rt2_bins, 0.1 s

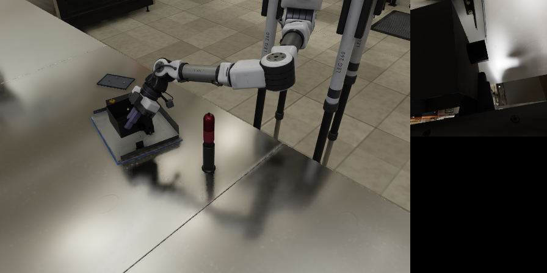R 794 -325 136, 61 -30 -73, 38 92 -7, 1. Base. Camera 1404 410 856, -63 -44 -64, -57 82 0

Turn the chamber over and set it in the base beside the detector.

0 129 124 126 130 124 126 255 128 128 128
